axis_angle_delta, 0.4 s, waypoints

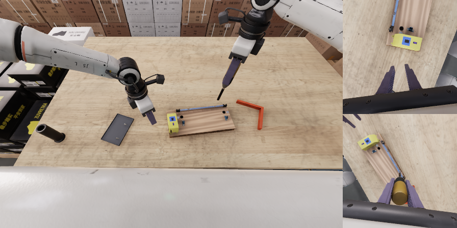R 531 -214 222, 0 0 -100, 86 -50 0, 34. L 429 92 76, -3 -14 -99, -88 -47 9, 33. Base. Camera 138 1 594, 52 1 -86, 1 -100 0

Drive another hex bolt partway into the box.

right position: 0.0 0.0 0.1; rotation: 0.56 0.83 0.01 0.3; gripper: 2.4
left position: 0.1 3.5 -0.1; rotation: -0.03 0.17 0.98 32.7; gripper: 2.3
base: 0.0 0.0 0.0
